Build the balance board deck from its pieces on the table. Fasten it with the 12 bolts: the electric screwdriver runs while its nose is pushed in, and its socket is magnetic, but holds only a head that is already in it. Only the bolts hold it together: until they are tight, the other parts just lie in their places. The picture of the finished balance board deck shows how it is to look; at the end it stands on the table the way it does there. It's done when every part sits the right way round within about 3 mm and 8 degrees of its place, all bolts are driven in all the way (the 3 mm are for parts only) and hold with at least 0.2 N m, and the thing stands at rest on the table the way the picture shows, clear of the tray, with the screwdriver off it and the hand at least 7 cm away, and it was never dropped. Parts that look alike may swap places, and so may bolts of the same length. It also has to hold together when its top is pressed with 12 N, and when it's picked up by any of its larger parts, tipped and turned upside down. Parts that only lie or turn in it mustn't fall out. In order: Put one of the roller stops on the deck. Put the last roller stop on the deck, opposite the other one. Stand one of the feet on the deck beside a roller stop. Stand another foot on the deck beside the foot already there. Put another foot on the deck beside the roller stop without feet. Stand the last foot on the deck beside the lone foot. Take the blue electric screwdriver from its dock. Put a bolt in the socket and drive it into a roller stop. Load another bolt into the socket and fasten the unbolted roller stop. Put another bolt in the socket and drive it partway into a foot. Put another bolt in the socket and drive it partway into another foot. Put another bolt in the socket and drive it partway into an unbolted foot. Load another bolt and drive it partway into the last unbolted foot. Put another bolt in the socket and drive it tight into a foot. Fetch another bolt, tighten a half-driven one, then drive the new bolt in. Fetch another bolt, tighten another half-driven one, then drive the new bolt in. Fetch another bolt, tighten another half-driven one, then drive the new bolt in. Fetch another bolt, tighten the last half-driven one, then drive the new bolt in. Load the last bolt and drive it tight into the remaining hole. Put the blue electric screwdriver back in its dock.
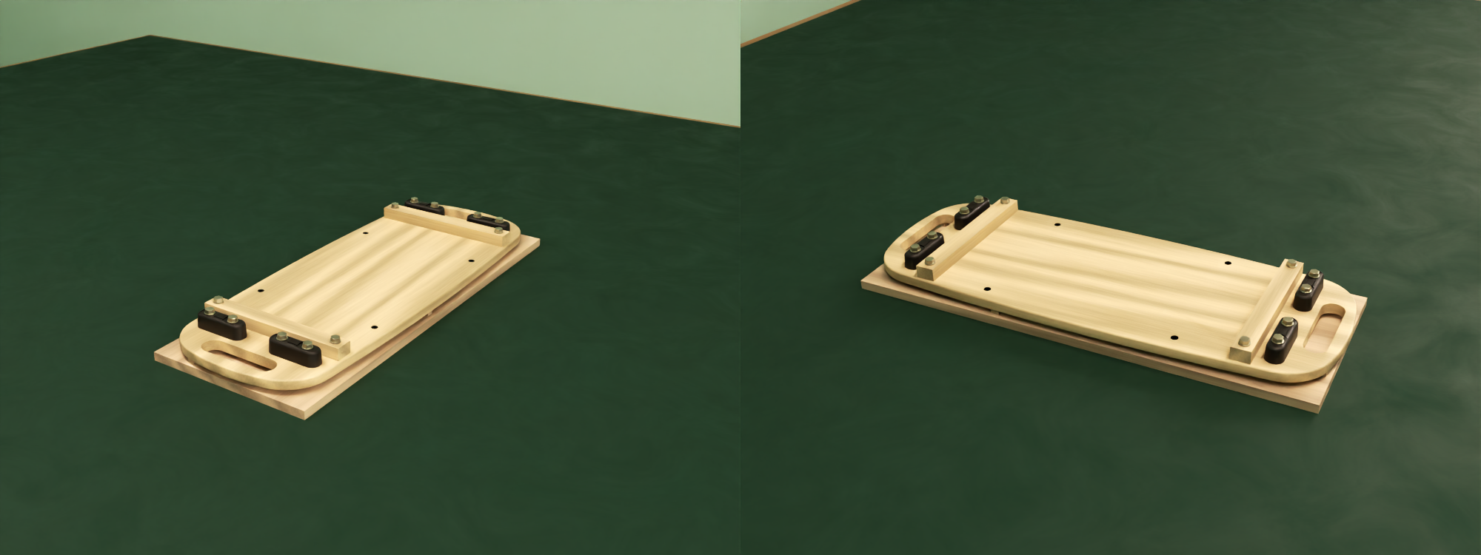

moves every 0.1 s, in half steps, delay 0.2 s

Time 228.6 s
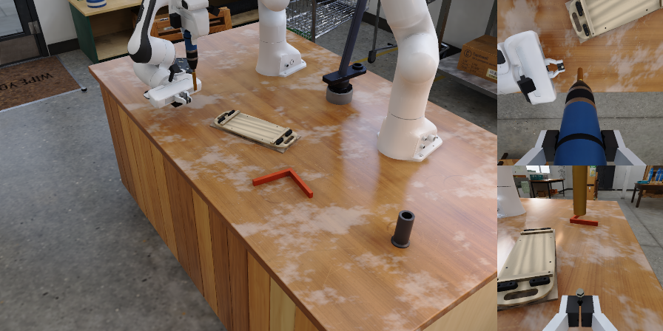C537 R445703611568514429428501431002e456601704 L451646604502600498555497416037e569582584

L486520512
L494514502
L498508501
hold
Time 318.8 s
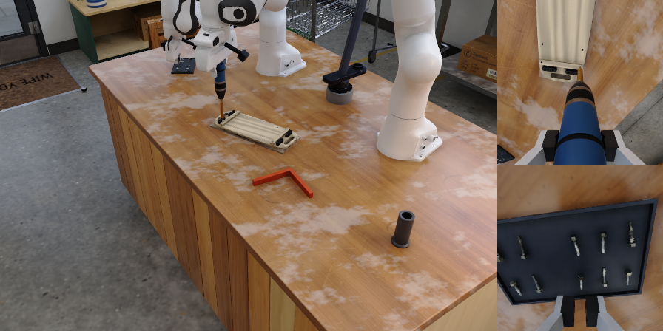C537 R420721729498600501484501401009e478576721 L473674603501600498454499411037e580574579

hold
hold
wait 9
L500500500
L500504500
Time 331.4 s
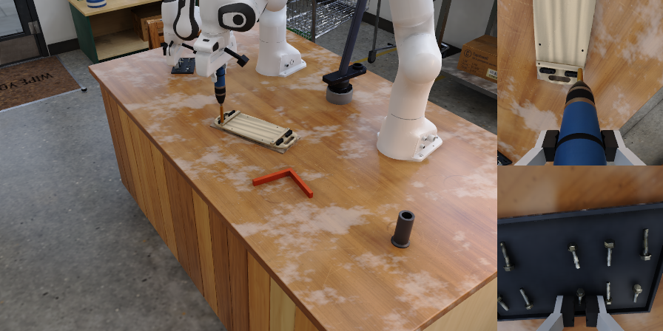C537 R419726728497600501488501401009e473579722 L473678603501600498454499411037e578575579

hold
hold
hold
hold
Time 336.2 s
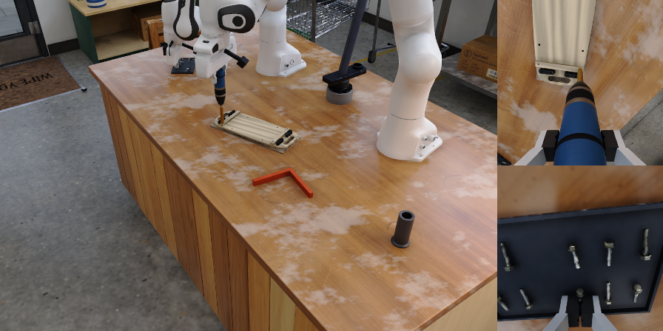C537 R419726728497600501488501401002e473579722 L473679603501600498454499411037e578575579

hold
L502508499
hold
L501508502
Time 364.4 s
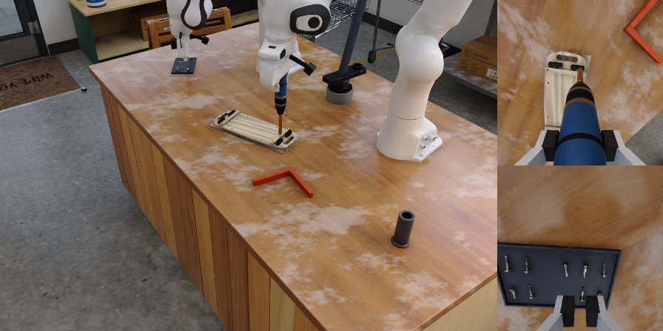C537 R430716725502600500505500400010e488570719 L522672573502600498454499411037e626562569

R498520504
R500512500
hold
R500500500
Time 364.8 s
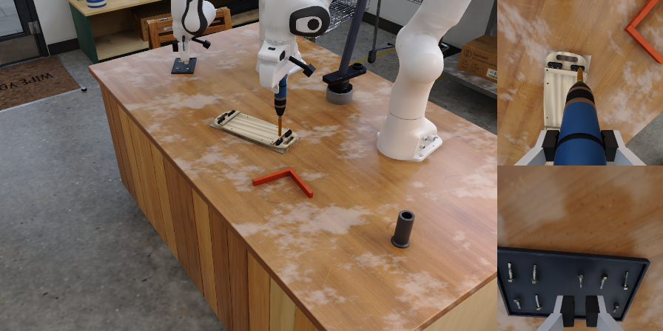C537 R430721728498600500507500400010e482573721 L522673573502600497454499411037e625562569

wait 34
L498498501
L497500500
L496502501
L494504499
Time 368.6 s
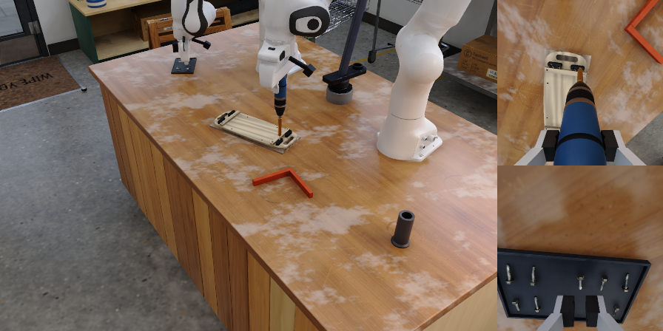C537 R430721728498600500507500400010e481574721 L521673573502600498454499411037e625562569

L494506499
L494506499
L497504500
L500504500
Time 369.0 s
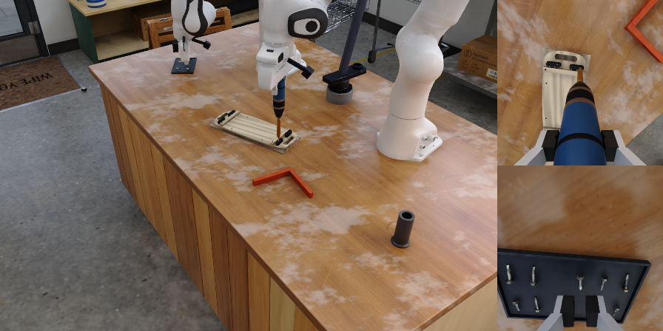C537 R430721728498600500507500400010e481574721 L520674573502600498454499411037e623562569

L500504500
L500506500
L502506499
L502506499
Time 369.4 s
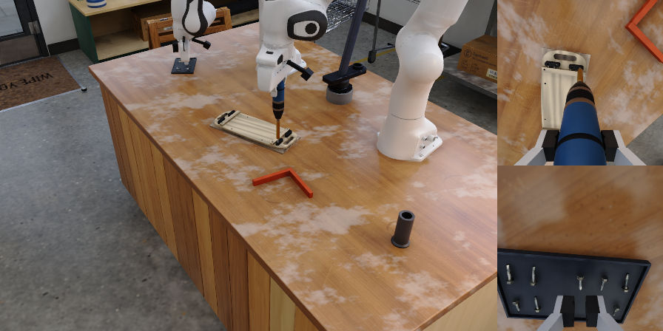C537 R430721728498600500507500400010e481574721 L520676573502600498454499411037e621562569

L500502500
L500502500
L498500501
hold
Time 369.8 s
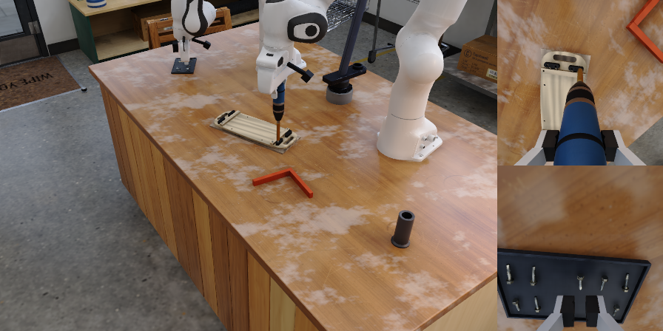C537 R430721728498600500507500400010e481574721 L520677572502600498454499411037e620562569

L497498500
L499498498
L500498497
L502498499
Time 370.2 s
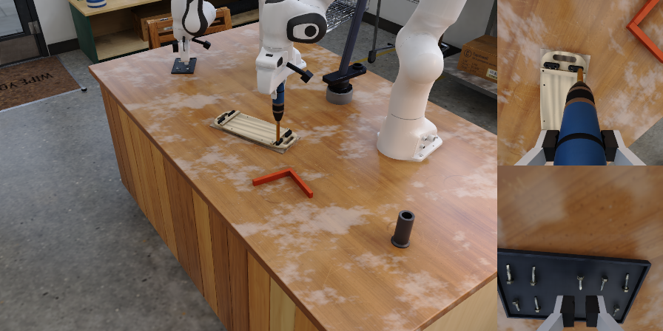C537 R430721728498600500507500400010e481574721 L520677572502600497454499411037e620562569

L503498500
L504498502
L502498503
hold
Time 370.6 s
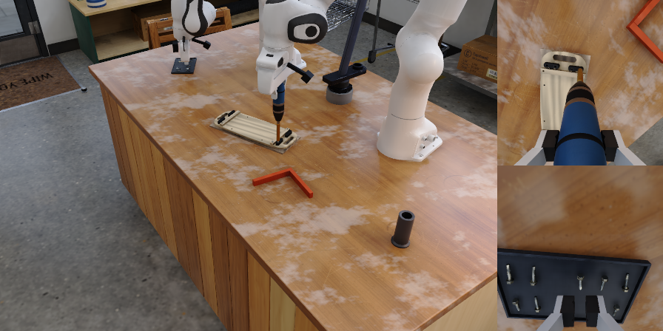C537 R430721728498600500507500400010e481574721 L520677572501600498454499411037e620562569

L498498501
hold
L499500498
hold
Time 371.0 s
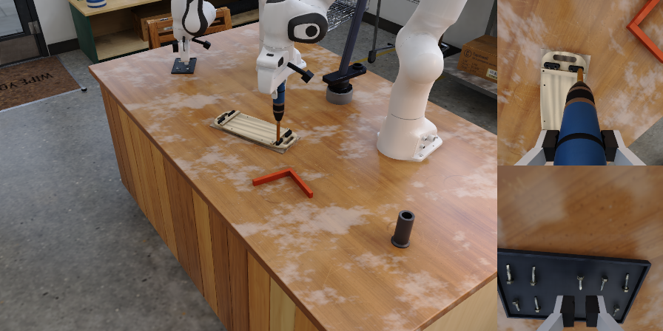C537 R430721728498600500507500400010e481574721 L520677573502600497454498411037e620562569

hold
hold
hold
hold
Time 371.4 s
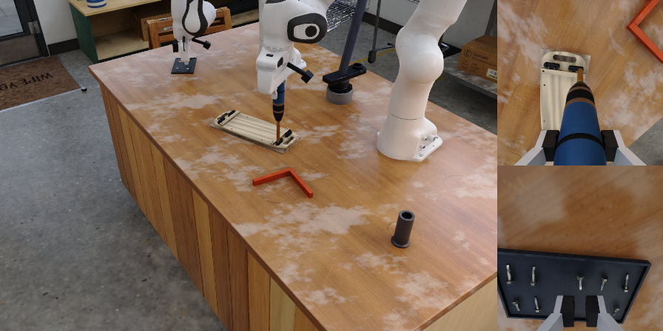C537 R430721728498600500507500400010e481574721 L520677572502600497454498411037e620562569

hold
hold
hold
hold
hold
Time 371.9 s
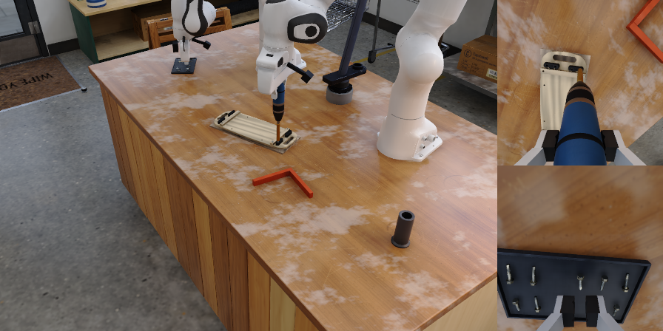C537 R430721728498600500507500400010e481574721 L520677572502600497454498411037e620562569

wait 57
R500504500500498500500
R500510500 L500502500
R502514499 L500504500
R502516499 L500506500
R500514500 L500506500
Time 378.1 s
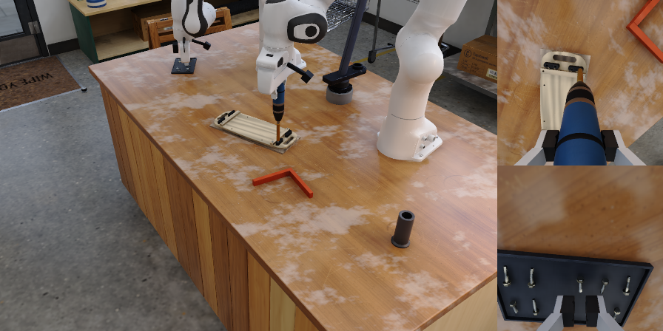C537 R430723728498600500508500400010e480574721 L520677572502600497454499411037e620562569

R497510500
R499506498 L500506500
R500506500
hold
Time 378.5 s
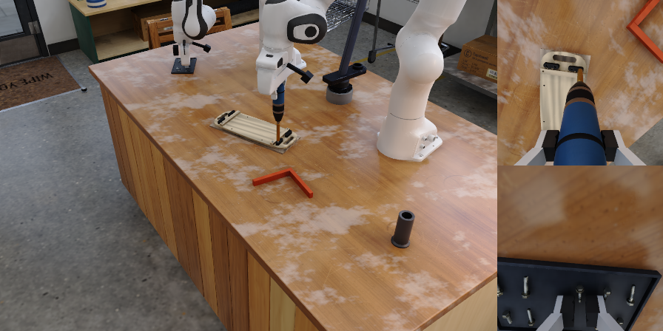C537 R430725728498600500508500400010e477576722 L520678572502600497454499411037e620562569

hold
R500500500
L501506502
hold
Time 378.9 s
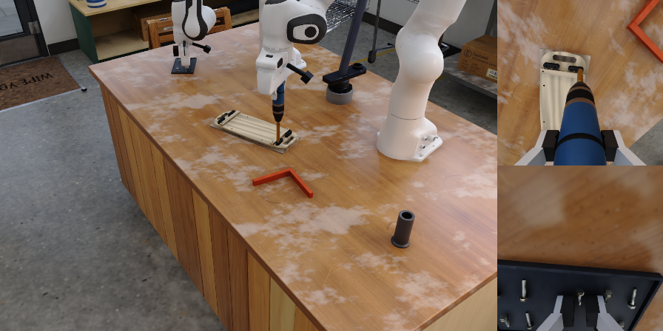C537 R430726728498600500508500400010e476577722 L520678572502600497454499411037e619562569

hold
L500506500
hold
L500506500
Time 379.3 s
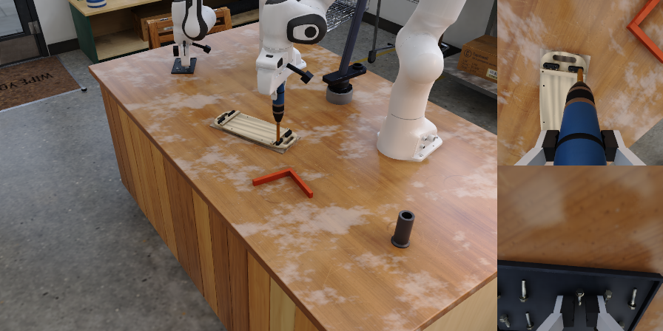C537 R430726728498600500508500400010e476577722 L520678573502600497454498411037e619562569

hold
hold
hold
hold
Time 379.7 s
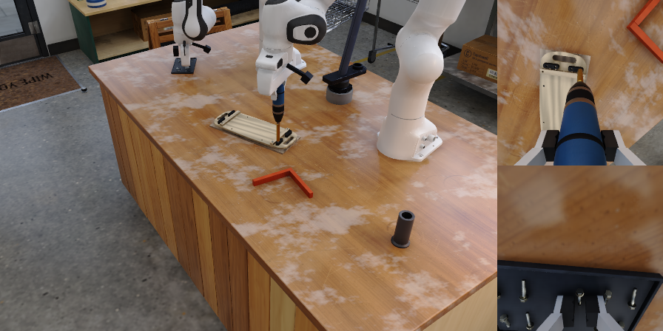C537 R430726728498600500508500400010e476577722 L520678572502600497454498411037e619562569

L502506499
hold
L500504500
L500502500
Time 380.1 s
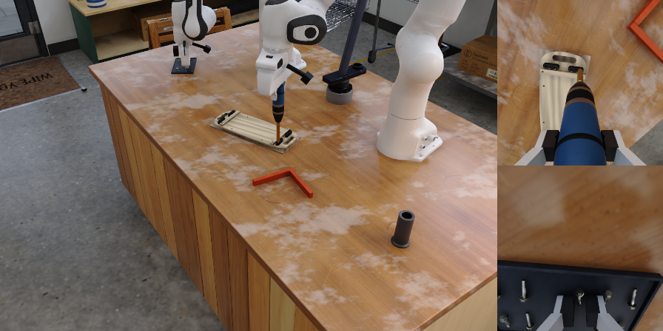C537 R430726728498600500508500400010e476577722 L520678572502600497454499411037e619562569

L500500500
L500498500
L500496500
L500496500
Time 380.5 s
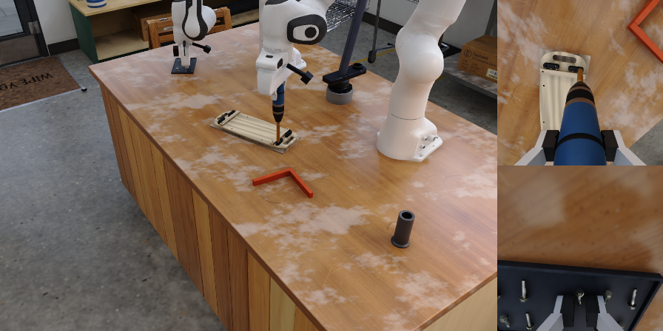C537 R430726728498600500508500400010e476577722 L520678572502600497454499411037e619562569

L500496500
hold
hold
hold
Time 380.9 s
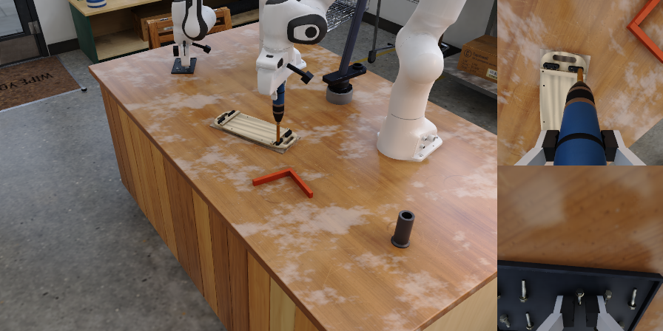C537 R430726728498600500508500400010e476577722 L520678572502600497454499411037e620562569

hold
hold
hold
hold
hold
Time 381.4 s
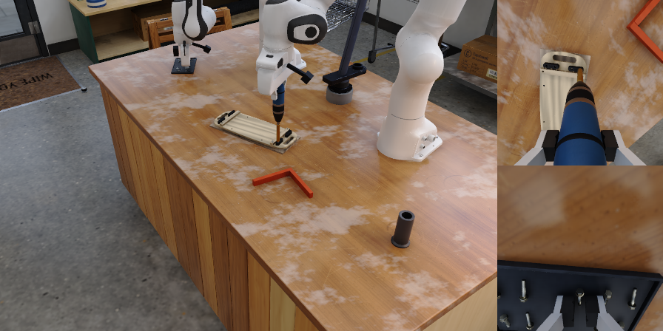C537 R430726728498600500508500400010e476577722 L520678572502600497454499411037e620562569

hold
hold
hold
hold
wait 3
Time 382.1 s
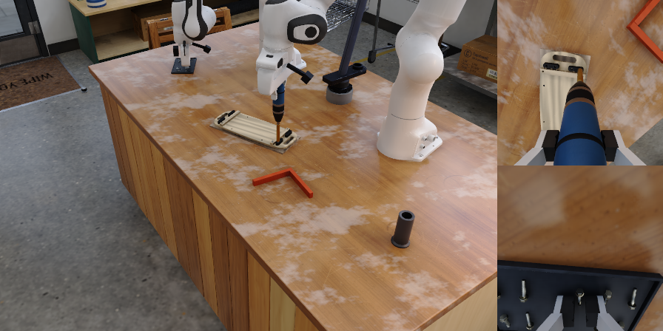C537 R430726728498600500508500400010e476577722 L520678572502600497454499411037e620562569

hold
hold
hold
hold
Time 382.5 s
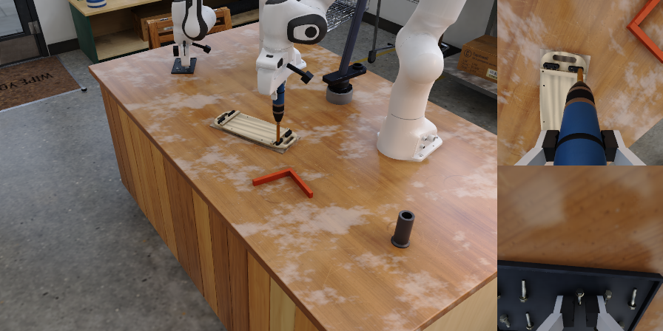C537 R430726728498600500508500400010e476577722 L520678572502600497454499411037e620562569

hold
hold
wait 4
R500500500500500500490
hold
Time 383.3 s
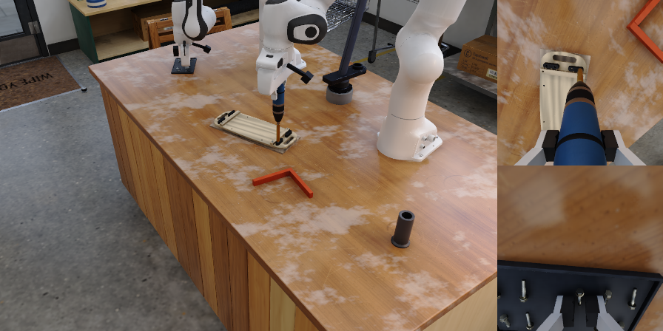C537 R430726728498600500508500400010e476577722 L520678572502600497454499411037e620562569

hold
hold
hold
hold
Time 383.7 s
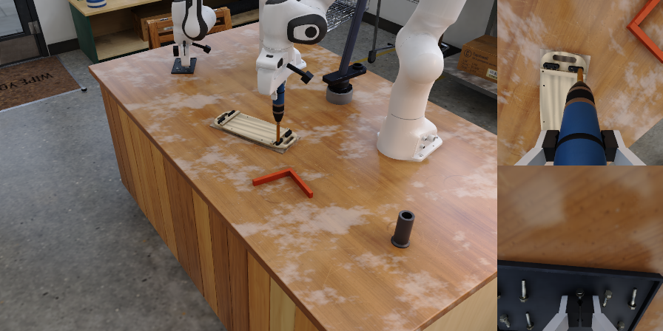C537 R430726728498600500508500400002e476577722 L520678572502600497454499411037e620562569

hold
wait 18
L497498502499500498500
L492500506497500495500
R500494500 L482500513492500489500
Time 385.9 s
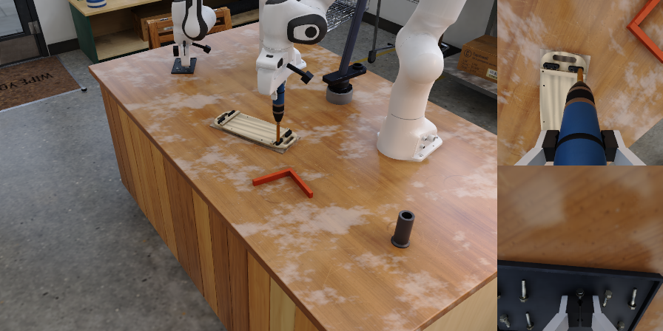C537 R430726728498600500508500400002e476577722 L520678572502600497454499411037e620562569

R500486500 L474502519488500484500
R500474497500500497500 L469504522486500480500
R502466489501502494500 L469506522485500479500
R505456472501508484500 L469508522486500480500
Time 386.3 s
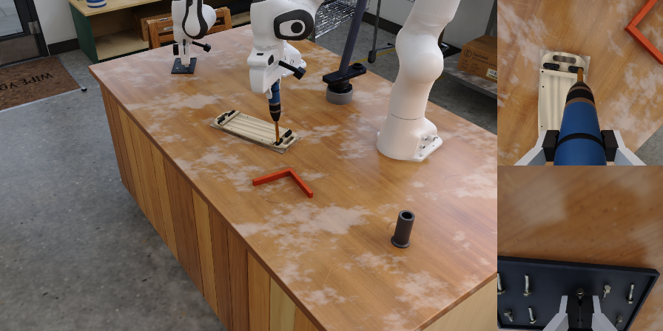C537 R430724728498600500508500400002e477576722 L516678575512599491454497411037e612563571

R509452454501516474500 L469508522486500480500
R509450437501524463500 L469510522486502480500
R512452423497528451500 L469512522486500480500
R511452411493530446500 L469512522486500480500
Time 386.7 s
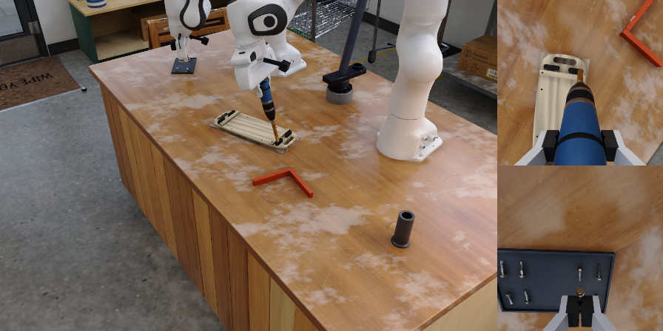C537 R431715720511599501499501400002e488570718 L509680580528594479454494412037e598566574

R512454403491532445500 L471512521486500480500
R513456398488532445500 L477510516488500484500e450530523
R512460393485532447500 L484506512491502487500
R511464391481530449500 L489500508494502492500
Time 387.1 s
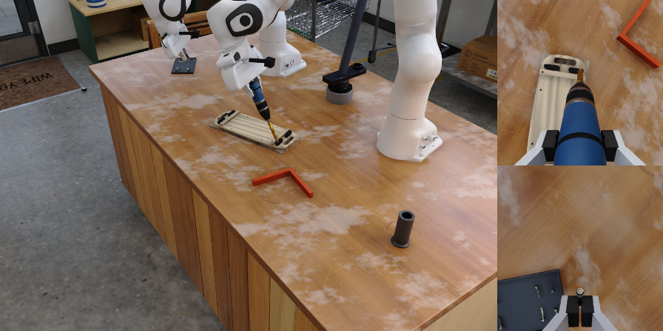C537 R434705701545589490476501403002e490569714 L503683584541586470453492412037e583572578

R511468391479530453500 L493496505497500495500
R508474394477528457500 L497490502
R505480393478528462500 L500484503
R507488392477526465500 L493470505501498502500
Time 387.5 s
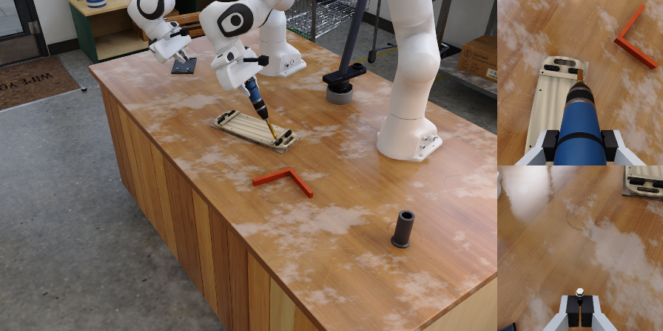C537 R436697679568566468455502411002e482574710 L501683585546582467452491413037e577576581

R507494392478522469500 L483456507503498508500
R510502393479520473500 L468440513506496513500
R508506391481520477500 L455432520510492517500
R508512391482518481500e466536483 L441428524512488524500
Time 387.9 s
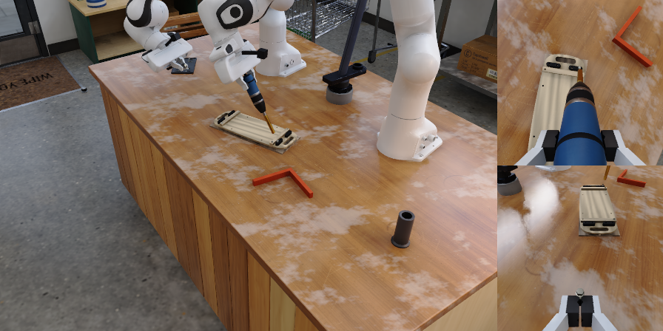C537 R437695656574543448442502419002e474580706 L499676586543585469454491412037e579574580

R508516391483516483500 L430426530514484527500
R511522394487516485500 L426430533514480527500
R510526397488514486500 L421436534511474526500
R513524408489510491500 L421446537509466526500
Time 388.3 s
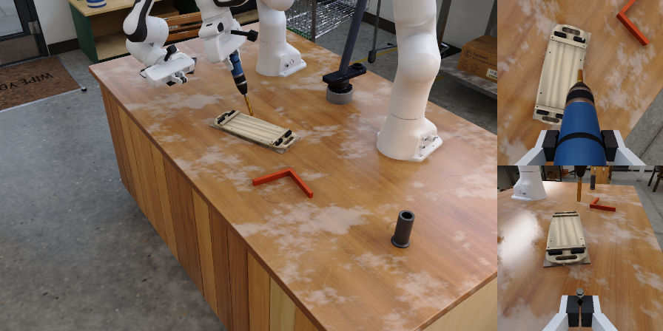C537 R439698633572525435433502426002e467588701 L485661592530594481465492407037e582573579

R515520421490508493500 L419454538509460526500
R514514441 L416464540506450523500
R515512460498504497500 L413474540504442519500
R511508477499504498500 L416486540502438516500
